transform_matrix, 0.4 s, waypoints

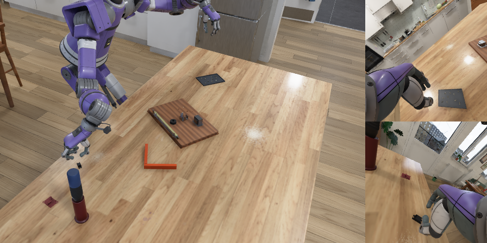R 348 -661 802, -3 -5 -100, -56 -83 6, 11, tips 17 29 106, 18 66 107, 6 43 74, -10 40 66. L 509 292 1038, 0 0 -100, -99 17 0, 24, tips 15 -27 124, 24 -66 126, 6 -67 125, -10 -40 66. Base. Camera 1043 -1324 1717, -29 73 -62, 90 42 8
right matrix: 0.831 -0.556 -0.029 0.348 -0.557 -0.829 -0.054 -0.661 0.006 0.061 -0.998 0.802; gripper: 0.011; thumb: 0.017 0.029 0.106; index: 0.018 0.066 0.107; middle: 0.006 0.043 0.074; ring: -0.010 0.040 0.066
left matrix: -0.167 -0.986 -0.001 0.509 -0.986 0.167 0.002 0.292 -0.002 0.001 -1.000 1.038; gripper: 0.024; thumb: 0.015 -0.027 0.124; index: 0.024 -0.066 0.126; middle: 0.006 -0.067 0.125; ring: -0.010 -0.040 0.066
base: 0.000 0.000 0.000

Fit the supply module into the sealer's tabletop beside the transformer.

right matrix: 0.831 -0.556 -0.028 0.349 -0.556 -0.829 -0.056 -0.661 0.008 0.062 -0.998 0.762; thumb: 0.017 0.028 0.106; index: 0.018 0.066 0.108
left gripper: 0.025
